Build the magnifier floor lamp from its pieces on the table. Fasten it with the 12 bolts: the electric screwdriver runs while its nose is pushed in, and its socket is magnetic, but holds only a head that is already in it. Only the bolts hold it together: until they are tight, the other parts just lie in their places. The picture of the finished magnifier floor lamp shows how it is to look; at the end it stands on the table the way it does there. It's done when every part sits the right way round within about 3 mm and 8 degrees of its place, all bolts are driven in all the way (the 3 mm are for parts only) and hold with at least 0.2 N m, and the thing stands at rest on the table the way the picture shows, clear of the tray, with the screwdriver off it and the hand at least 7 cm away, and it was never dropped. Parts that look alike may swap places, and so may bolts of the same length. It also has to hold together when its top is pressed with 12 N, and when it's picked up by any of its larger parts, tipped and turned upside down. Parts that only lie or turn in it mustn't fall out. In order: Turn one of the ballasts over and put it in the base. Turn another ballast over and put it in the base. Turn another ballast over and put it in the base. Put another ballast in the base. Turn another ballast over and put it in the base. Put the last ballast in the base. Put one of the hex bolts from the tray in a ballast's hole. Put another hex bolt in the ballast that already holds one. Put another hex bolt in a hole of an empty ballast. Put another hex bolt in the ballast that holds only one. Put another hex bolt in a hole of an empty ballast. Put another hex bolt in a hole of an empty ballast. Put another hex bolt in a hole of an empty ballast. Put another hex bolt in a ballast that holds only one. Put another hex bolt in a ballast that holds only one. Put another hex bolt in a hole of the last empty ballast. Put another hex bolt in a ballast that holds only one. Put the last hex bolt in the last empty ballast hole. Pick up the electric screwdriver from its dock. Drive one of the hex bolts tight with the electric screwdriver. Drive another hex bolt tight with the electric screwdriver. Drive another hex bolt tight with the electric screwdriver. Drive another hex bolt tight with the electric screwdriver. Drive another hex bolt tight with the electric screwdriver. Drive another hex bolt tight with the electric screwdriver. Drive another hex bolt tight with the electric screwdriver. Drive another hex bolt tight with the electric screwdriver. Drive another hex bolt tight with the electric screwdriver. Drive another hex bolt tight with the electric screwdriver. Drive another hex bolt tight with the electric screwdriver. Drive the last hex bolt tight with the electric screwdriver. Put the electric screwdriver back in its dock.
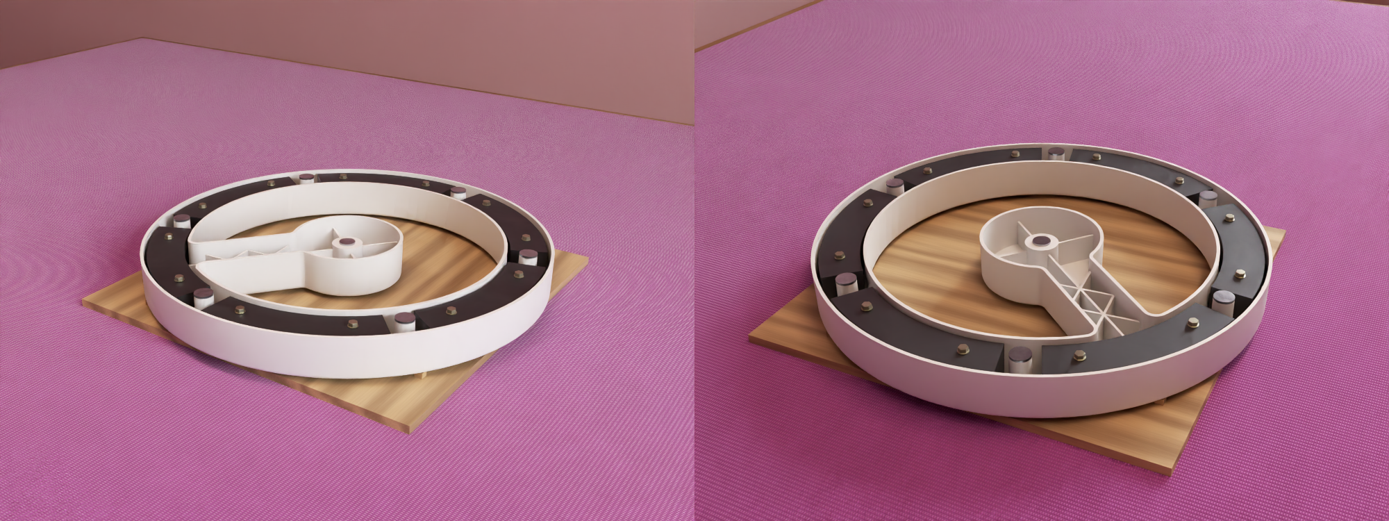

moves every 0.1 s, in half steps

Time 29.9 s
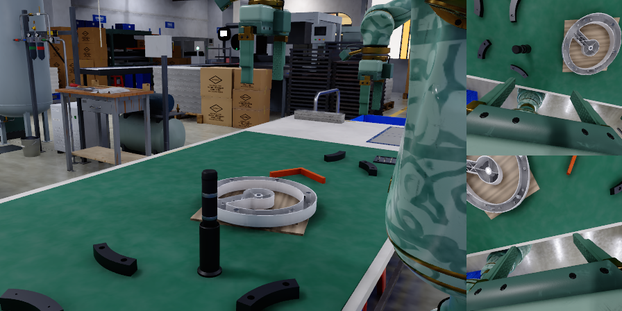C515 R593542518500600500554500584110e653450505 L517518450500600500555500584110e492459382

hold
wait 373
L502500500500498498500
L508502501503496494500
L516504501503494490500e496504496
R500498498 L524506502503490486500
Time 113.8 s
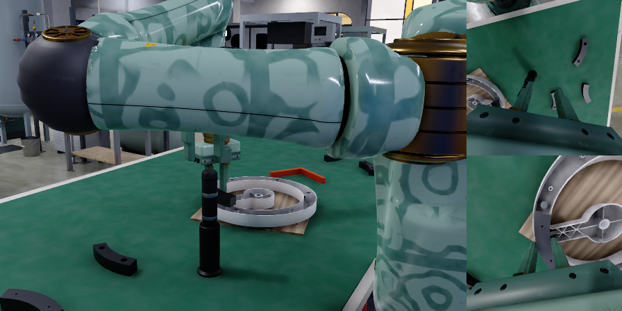C515 R494592497500600500584500554027e564524509 L492545411500600500415500447042e468512346

R496504500
R498506500
R500506498
R500506498500500502500
R502504500
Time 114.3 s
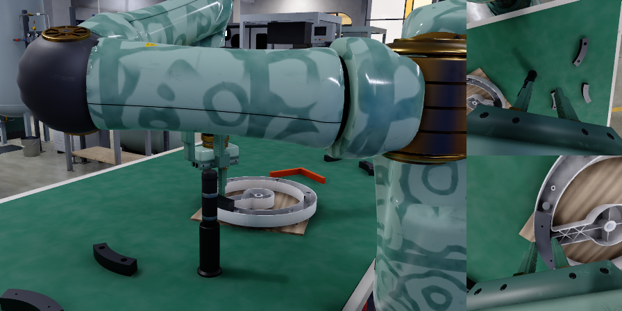C515 R493595497500600500584500554027e564526508 L492545411500600500415500447042e468512346

R502504500
R502506498
R502506498
R502504498
R502504498
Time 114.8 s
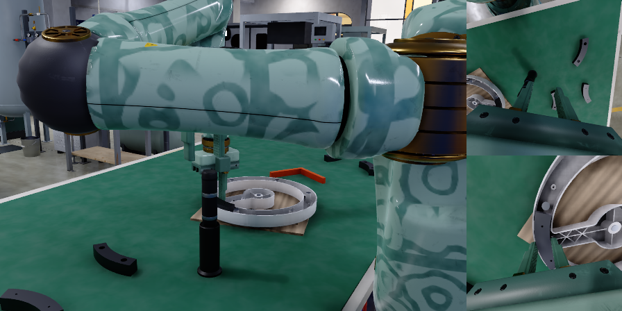C515 R493598497500600500584501554027e564528508 L492545411500600500415500447042e468512346

R500502498
hold
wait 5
R502498500
R502498500500500500515
R502498500500500498510
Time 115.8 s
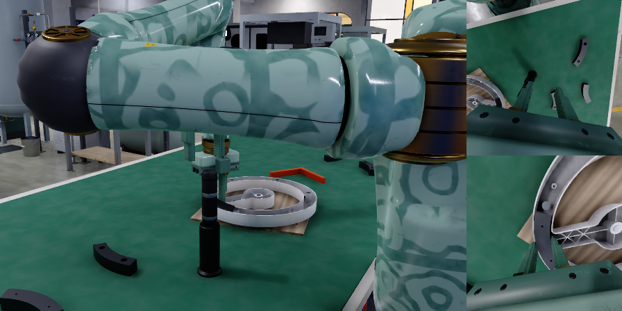C515 R493598497499600500584501554027e564528508 L492545411500600500415500447042e468512346

hold
R502498500500500500500
hold
hold
hold
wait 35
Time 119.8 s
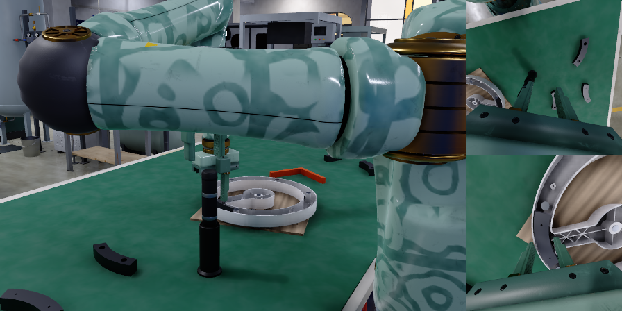C515 R493598497500600500584500554037e564528508 L492545411500600500415500447042e468512346

R500492500 L499504494
R500484500 L497510488500500500505
R500468500 L490522477
R502454500 L481536466
R502456498 L474550455
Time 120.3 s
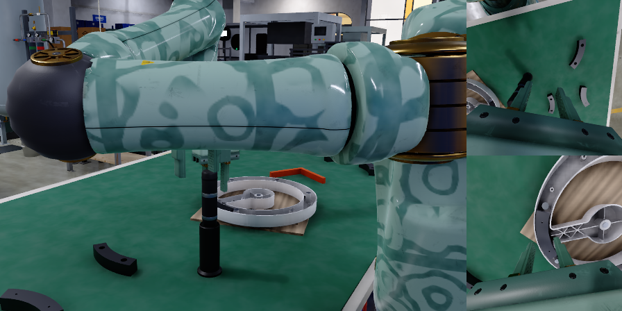C515 R493591497500600500584501554037e564525509 L490551406500600500415500447047e468516340

R502470498 L473560445
R500484500 L469564439
L467564441500500502504
R502498498 L469564443
L471564445500500500503
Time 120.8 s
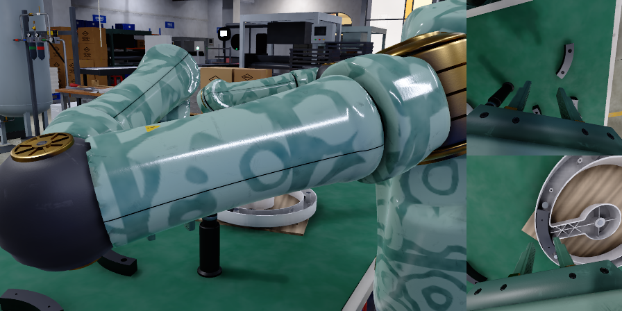C515 R493587497500600500584500554037e564522510 L480570389500600500415500447054e474530320

L471564445
L469566443
L473560447
L478550454
L485534469
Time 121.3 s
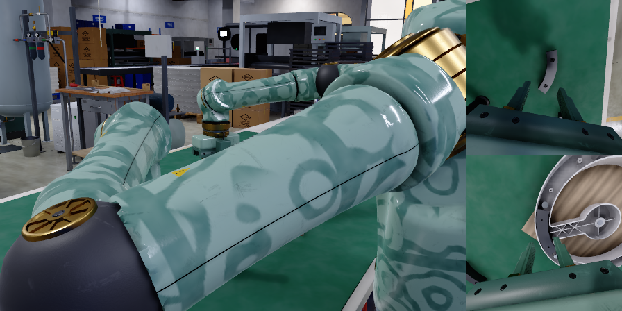C515 R493587497500600500584500554037e564522510 L473587375501600500415500447054e483536305

L490520481500500502505
L495510490
L498502496500500500497
hold
hold
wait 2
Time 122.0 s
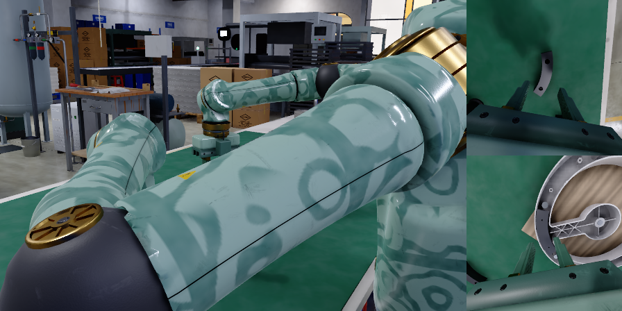C515 R493587497500600500584500554037e564522510 L471589373500600500415500447056e485536302

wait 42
L502504498500500502503
L502512498
L500524496500498500488
L501536492
L501542490500500500485
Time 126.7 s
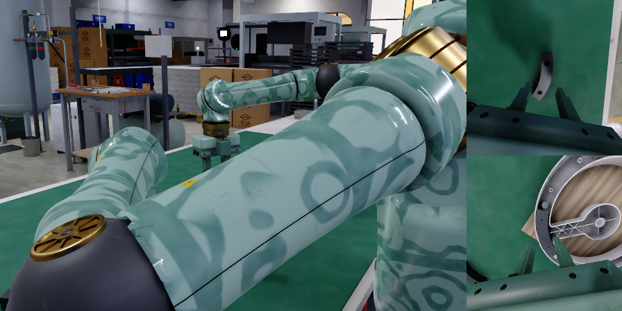C515 R493587497500600500584500554037e564522510 L472593373500600500416500446048e486538302

L501540492
L500532496
L502528498
L502524498
L500518498
